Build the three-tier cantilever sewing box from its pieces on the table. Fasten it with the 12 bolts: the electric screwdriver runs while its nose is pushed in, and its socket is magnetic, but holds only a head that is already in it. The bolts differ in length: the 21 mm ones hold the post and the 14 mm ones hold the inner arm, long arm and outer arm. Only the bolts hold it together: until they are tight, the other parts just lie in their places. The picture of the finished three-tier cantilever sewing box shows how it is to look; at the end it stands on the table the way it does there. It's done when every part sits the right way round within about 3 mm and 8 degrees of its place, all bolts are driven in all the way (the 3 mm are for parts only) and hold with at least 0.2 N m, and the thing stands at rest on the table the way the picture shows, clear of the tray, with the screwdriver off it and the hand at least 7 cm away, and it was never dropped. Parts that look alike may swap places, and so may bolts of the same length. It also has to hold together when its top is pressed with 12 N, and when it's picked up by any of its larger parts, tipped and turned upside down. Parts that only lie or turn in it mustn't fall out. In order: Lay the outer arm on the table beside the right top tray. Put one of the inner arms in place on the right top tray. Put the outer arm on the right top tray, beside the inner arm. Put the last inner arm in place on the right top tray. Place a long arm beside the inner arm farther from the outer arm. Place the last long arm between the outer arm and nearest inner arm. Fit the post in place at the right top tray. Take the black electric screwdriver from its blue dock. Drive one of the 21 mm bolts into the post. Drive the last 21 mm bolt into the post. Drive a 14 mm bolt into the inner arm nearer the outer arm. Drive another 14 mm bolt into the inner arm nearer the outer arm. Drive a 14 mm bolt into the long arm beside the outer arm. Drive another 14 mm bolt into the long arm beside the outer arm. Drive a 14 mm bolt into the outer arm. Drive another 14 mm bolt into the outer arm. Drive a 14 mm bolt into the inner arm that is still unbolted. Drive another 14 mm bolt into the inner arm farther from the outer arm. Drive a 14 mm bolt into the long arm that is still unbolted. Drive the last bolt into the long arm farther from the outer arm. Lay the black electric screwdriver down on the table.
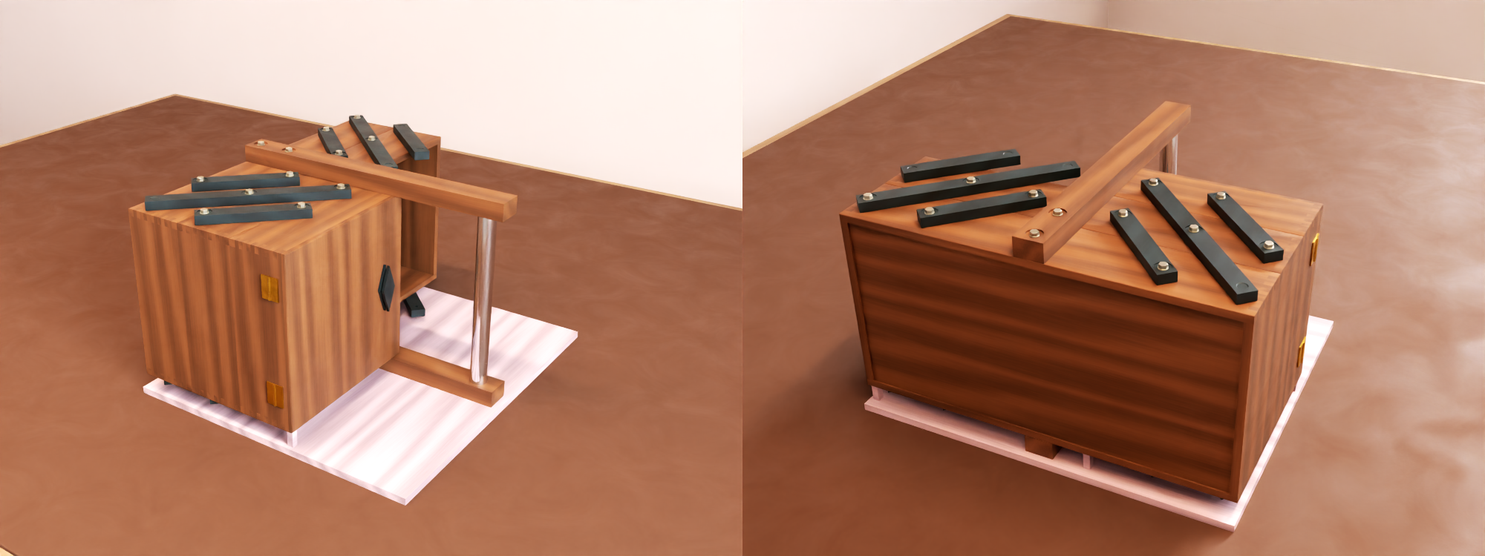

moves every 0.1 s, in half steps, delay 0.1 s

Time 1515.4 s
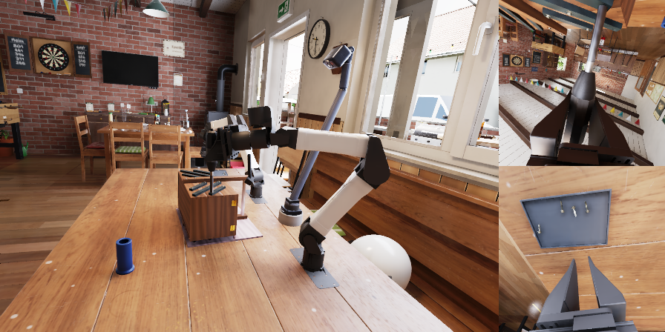C514 R455605664487599508539513409022 L467547451406523526475505403034

R566562525498492482500
R535560516499494490500
R514558505499496494500
R506552501
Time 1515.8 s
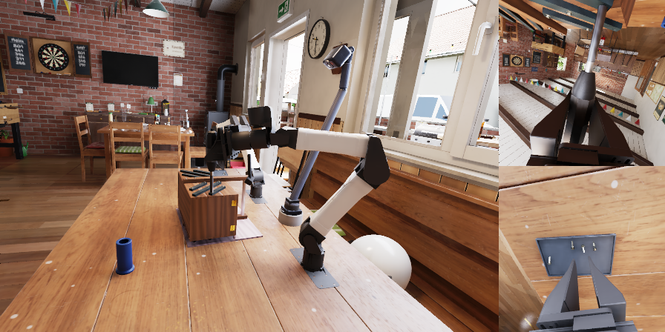C514 R466610667494600507542509409022 L467547451406523526475505403034

hold
hold
hold
hold
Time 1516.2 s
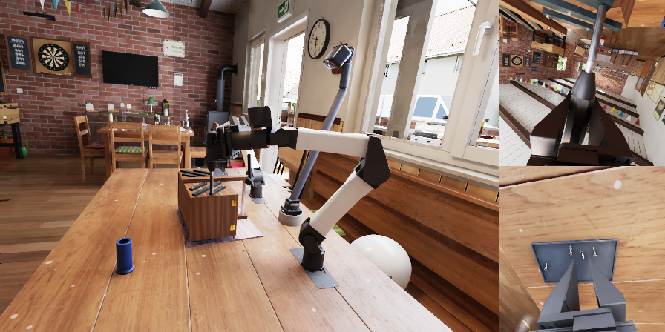C514 R466613667494600507542509410022 L467547451406523526475505403034

R504526500
L493480507
L497428506507502527500
L501354506513500550500
L506318505516500562500
L506298505517502568500
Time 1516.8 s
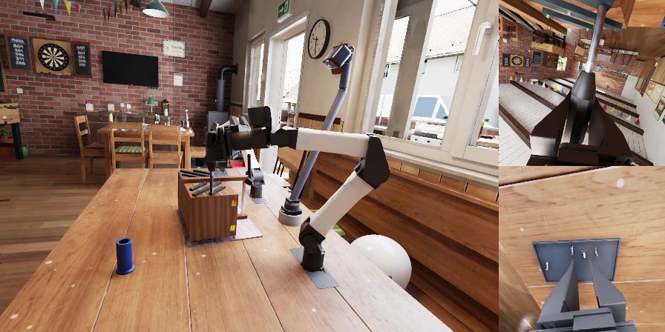C514 R466613668494600507542509410022 L467546451406523526475505403034

L506288505519502572500
L508282503521502574500
L508282503
hold
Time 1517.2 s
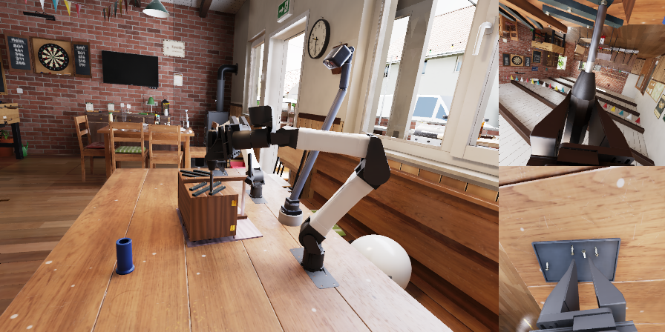C514 R466613668494600507542509410022 L467541451405516526475505403034

L510338503
hold
L506414505507502529500
L502456504502502516500
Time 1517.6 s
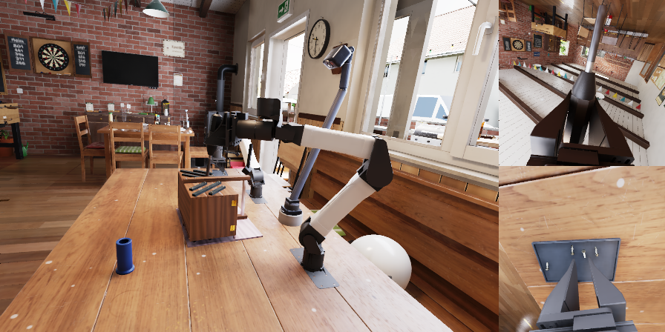C514 R466613668494600507542509410022 L467532451404506526474505403034

L500468504503502510500
L500470504
hold
hold
L498456504504502517500
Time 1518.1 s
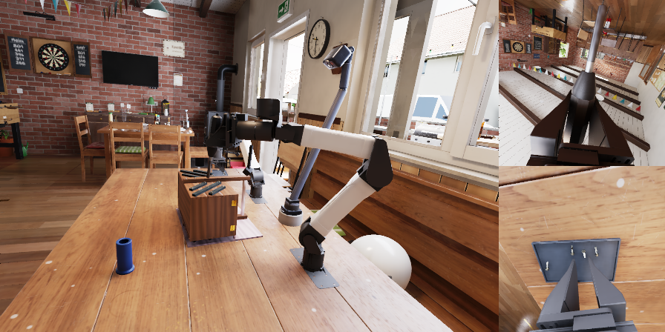C514 R466613668494600507542509410022 L467535451404509526474505403034

hold
hold
hold
hold
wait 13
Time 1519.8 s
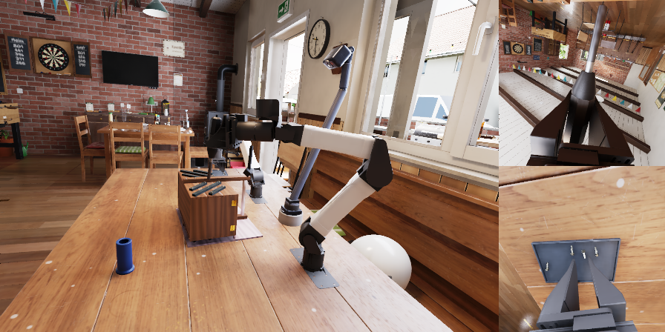C514 R466613668494600507542509410022 L468535451404510526475505403034

hold
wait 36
R504522498496498496490
R500506498498500500500
R492482497501504508500
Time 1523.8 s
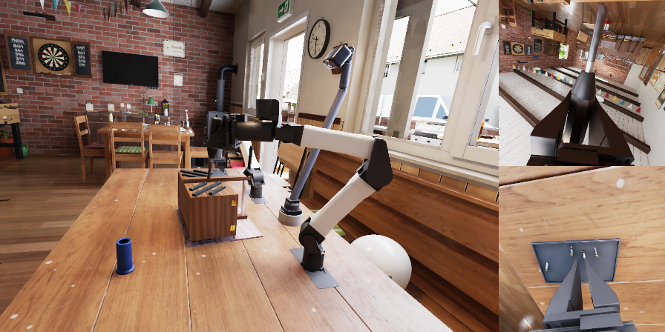C514 R466613668494600507542509410012 L468535451404510526475505403034

R492488495499504508500
R495516491494504503500
R499530490490504499500
R501534490
R501538490490504497500
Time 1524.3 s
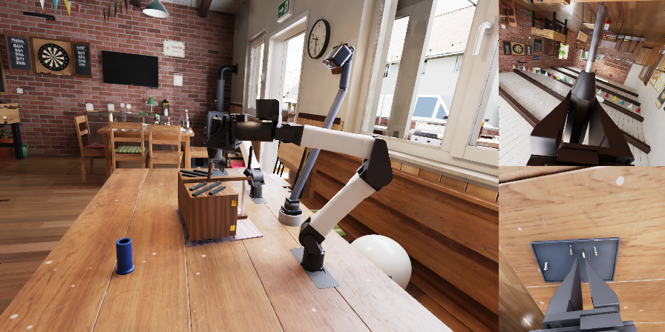C514 R465614667493600506541509409012 L468535451404510526475505403034

R501538488490504497500
R501534490490504497500
hold
R501526492
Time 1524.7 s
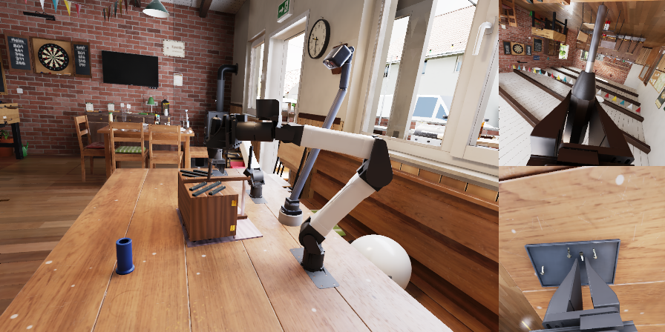C514 R465616667494600504541506409012 L468535451404510526475505403034

hold
R499520494494504499495
hold
hold
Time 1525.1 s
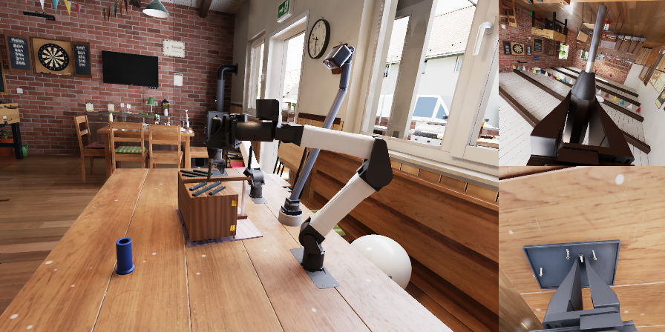C514 R466617666495600503541505409004 L468535451404510526475505403034

hold
R498520496496502500495
hold
hold
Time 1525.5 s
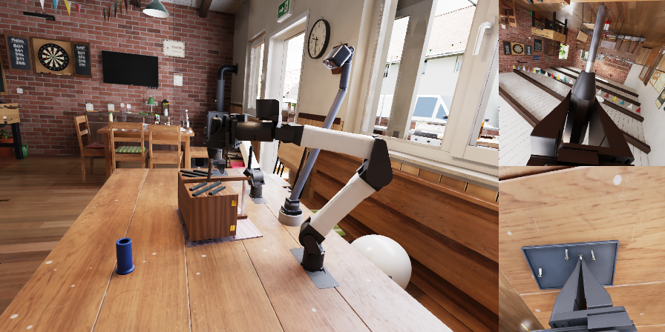C514 R466617666495600503541505409001 L468535451404510526475505403034

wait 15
R498500496498502502500 L499434508506504521500
R496458496502504504500 L504404517504510524500
R492428483499508506500 L521372532503522532500
R482410462495514508500 L549336555502540544500
R471402431489520509500 L573302576500556562500
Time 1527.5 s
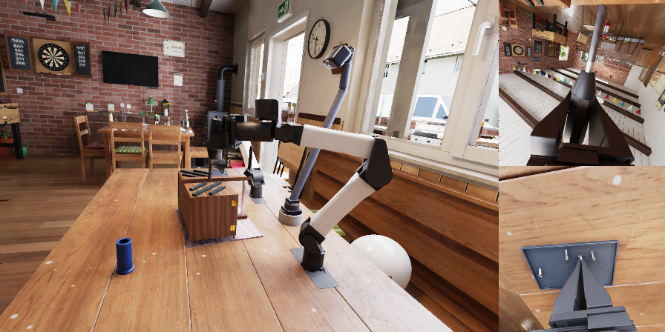C514 R466616665495600502540503408001 L468535452405512528472505404034

R461414390481526508500 L594286590498568576500
R454432353473528505500 L607300591496572580500
R454446333468532503500 L610328589494572578500
R459458327464534500500 L604350583494566576500
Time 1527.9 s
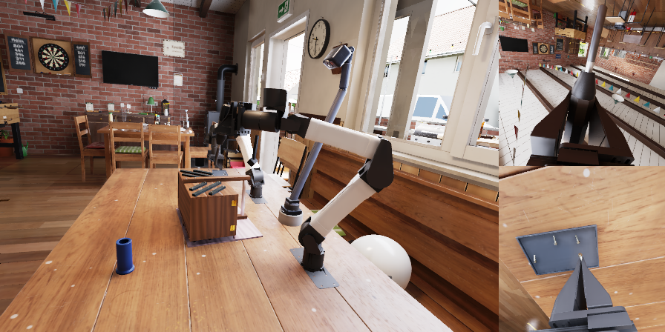C514 R460606654492600497533500406001 L476522462414499551449498414034

R467462326462536496500 L596364570495558572500
R471460330464538494500 L589364553499548568500
R471456332466540495500 L585356533503536567500
R471454330468540495500 L576354520506526565500
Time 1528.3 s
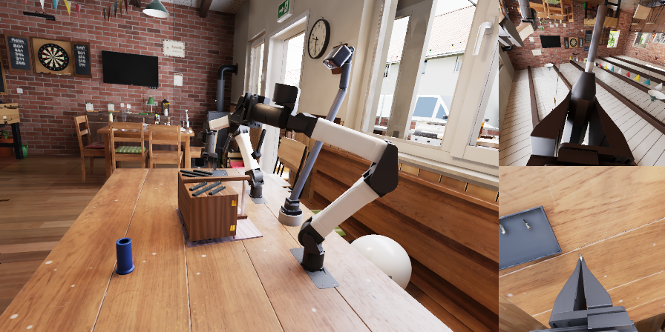C514 R454602633492598484522486403001 L486514471431489571430486430034

R473452330469542493500 L569360511508518559500
R475452333469542491500 L560366504509512555500
R478450337469542491500
R482450337469542489500
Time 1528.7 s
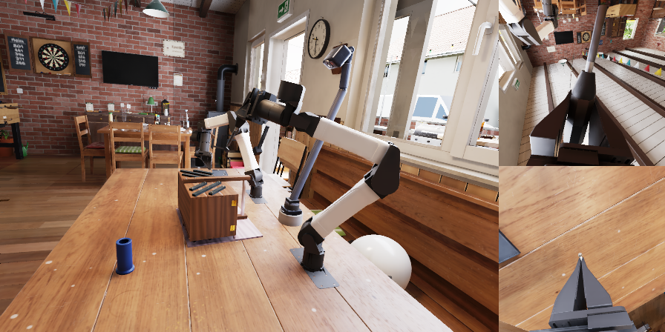C514 R449598612492596473509474404001 L490509474438484577426479436034

R486446338469542487500
R490444338469540485500
R494442341469540485500
R496442343467540485500
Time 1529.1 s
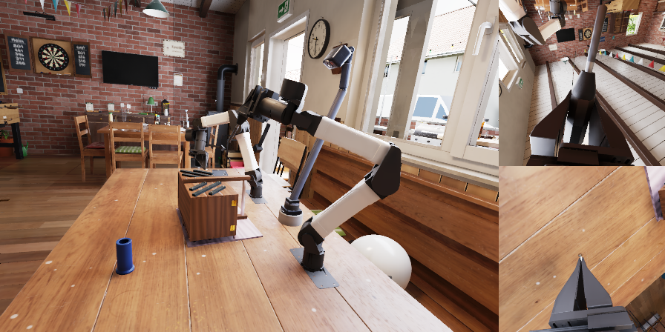C514 R445592592491593464494463407001 L491508474439483577426478437034

R493444345467540485500
R491442346467538485500
R495442347468536483500
R499440347468534481500
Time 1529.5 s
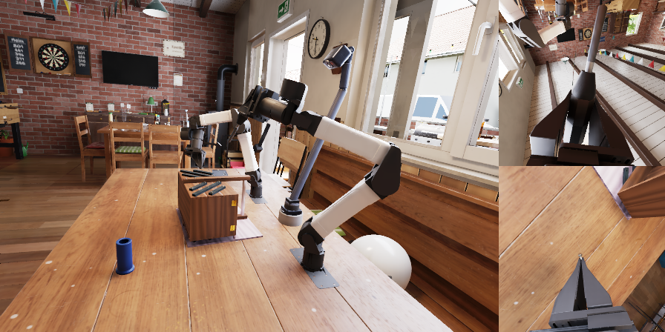C514 R443586572492588454480453414001 L491508474439483577426478437034

R505438350466532479500
R511436350466530477500
R515434351466528475500
R521434351467526471500
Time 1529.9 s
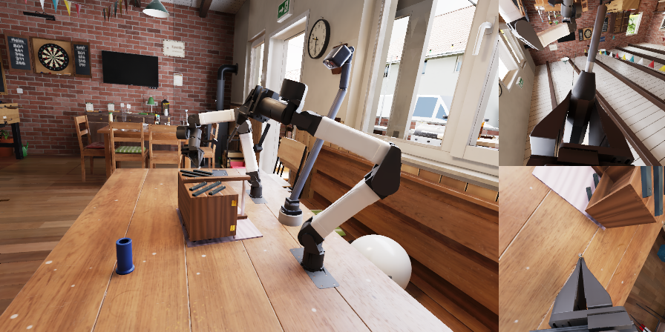C514 R444580552495583444467446423001 L491508474439483577426478437034

R527432352467524469500
R535430353467522465500
R541430353468520463500
R542424358468518463500
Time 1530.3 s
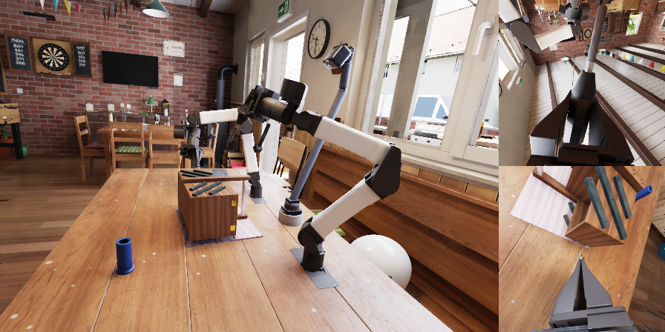C514 R448573532501576435455442432001 L491508474439483577426478437034

R542414361467514465500
R544406366467510465500
R547406372470506463500
R551408372470504461500
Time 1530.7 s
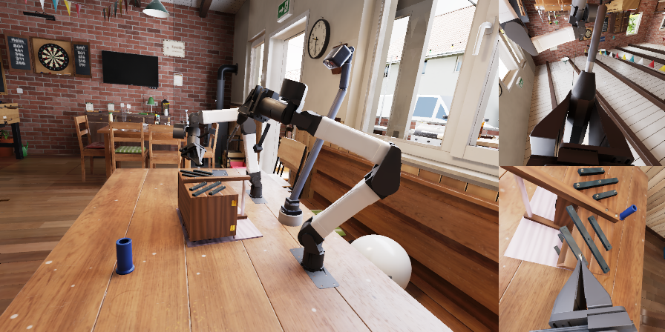C514 R455565513512567427443444439001 L491508474439483577426478437034

R553414373474500457500
R559420373477498453500
R567420376479494452500
R572418381483490452500
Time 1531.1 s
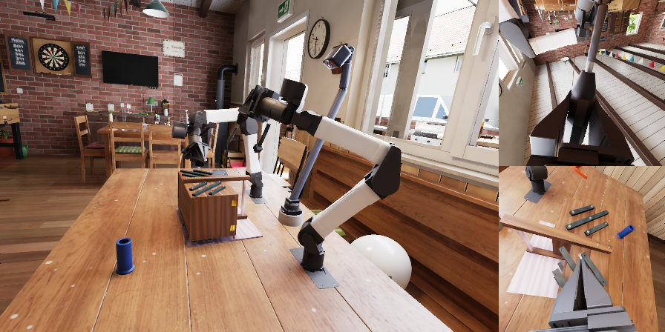C514 R464556497525557422435450443001 L491508474439483577426478437034

R578418387484488454500
R576420399488486459500
R571426417489486467500
R560430440492490477500
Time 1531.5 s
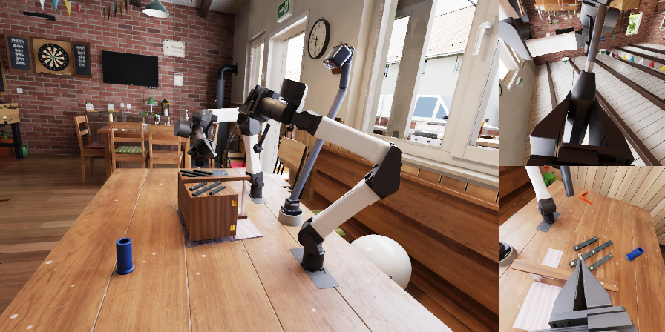C514 R476547482540548422432459440001 L491508474439483577426478437034

R548436467497496488500
R536442485498500496500
R527446495498502502500
R520450500
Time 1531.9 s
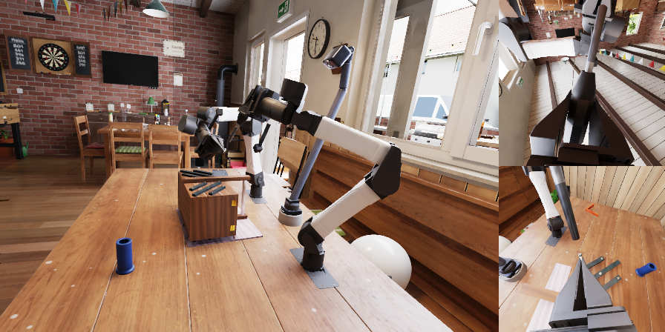C514 R483541476546544423431463437001 L491508474439483577426478437034

hold
hold
hold
hold
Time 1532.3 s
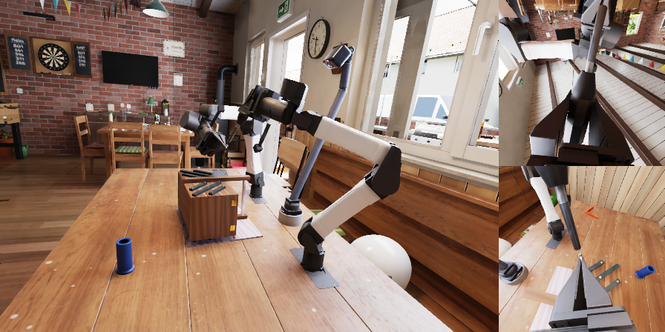C514 R485538476546544423431462438001 L491508474439483577426478437034

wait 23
R510478505496498502500 L523416492509500533500
R510478503492496495500 L509436491510498525500
R510476503491494493500 L503442492508498523500
R512474503 L501444492508498521500
R514470503489492493500 L499452494508498519500
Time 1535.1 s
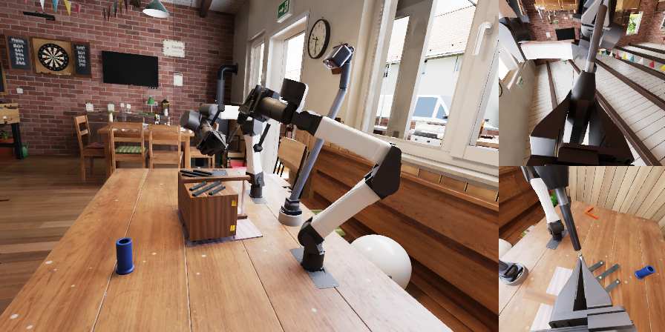C514 R485537476547543422431463438001 L491508474439483577426477436034

R516468504489492493500 L496458496506498517500
R518466504488492495500 L498462496507498515500
R520464506488492495500 L498466496507498513500
L498468496
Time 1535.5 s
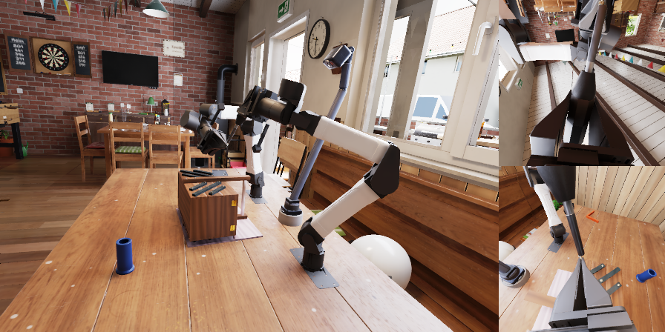C514 R485536476548540422431463438001 L490509474438484577426478436034

R520464506
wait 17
R512472505490496495500 L503460494506498517500
R502486504498502496500 L509444491508498523500
R494494503503504494500 L515434489509498527500
R492496503503506494500 L515432489
R494492501 L513436489508498525500
R500486504499502494500 L509446491506498523500
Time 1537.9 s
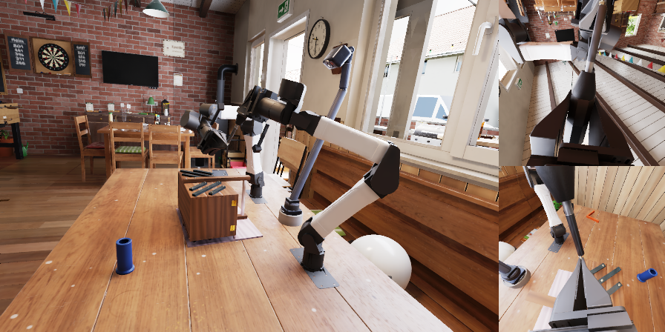C514 R485536476548540422430464438001 L490509474438484577426478436034

R504480504496500496500 L507452491506496519500
R506476505494498495500 L505458492504496517500
R506474505492498495500 L505462492
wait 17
R508474503494498495500 L503464492505496515500
R512476499499500492500 L501466492
R518472500497498490500 L499470492505496513500
R524462502491494489500 L497474492503496510500
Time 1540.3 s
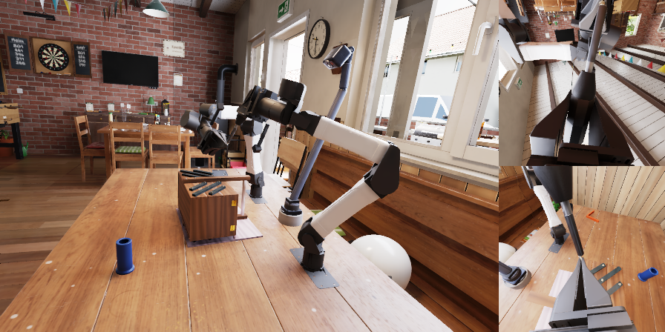C514 R485536476548540422429466438001 L490509474438484577426478436034

R524458504489492491500 L497478492
R514462505491496493500 L495482493503496508500
R510464505493498493500 L495484493
R509462507 L493488493501496506500
R511458507489496493500 L491490493
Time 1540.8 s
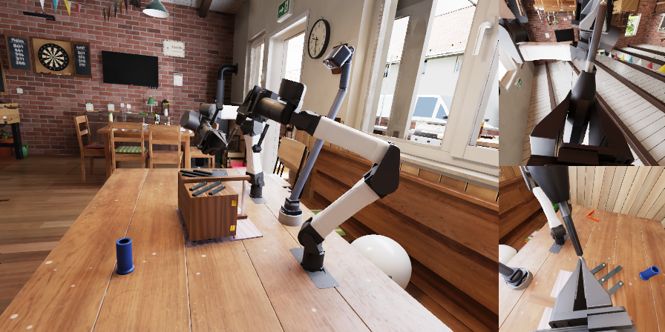C514 R485536476548540422428468438001 L489509474438484577426478436034

R517452512482492496500 L491490493502496504500
R521448512478490498500
R523448514476488498500
R521452514480490498500
R515458512484494498500
R511462509488496497500
R509462509488498497500
R511460509486496499500
R517452512480492500500
R519450514476488500500
R519448516476488502500
